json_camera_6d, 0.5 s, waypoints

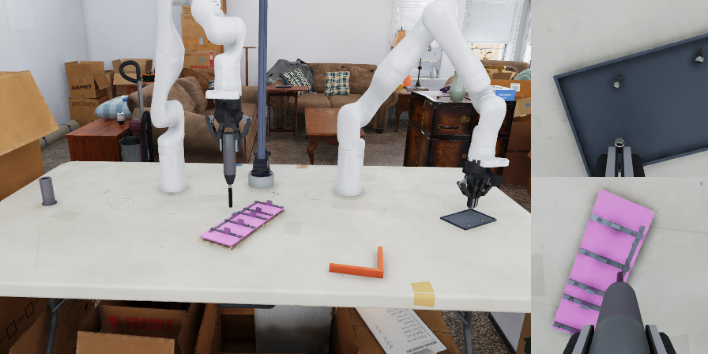R -105 -98 1252, 0 94 34, -99 -5 15, 38. L 674 78 1404, -1 95 33, -97 6 -22, 2. Camera 585, 0 -94 -33
{"right": {"position": [-0.105, -0.098, 1.252], "rotation": [-0.155, 0.335, -0.929, -0.988, -0.054, 0.145], "gripper": 0.038}, "left": {"position": [0.674, 0.078, 1.404], "rotation": [0.226, 0.321, -0.920, -0.974, 0.061, -0.218], "gripper": 0.002}}

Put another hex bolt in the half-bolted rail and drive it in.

{"right": {"position": [-0.062, -0.131, 1.216], "rotation": [0.094, 0.338, -0.936, -0.996, 0.029, -0.089], "gripper": 0.028}, "left": {"position": [0.604, 0.031, 1.373], "rotation": [-0.038, 0.338, -0.940, -0.981, -0.192, -0.029], "gripper": 0.002}}
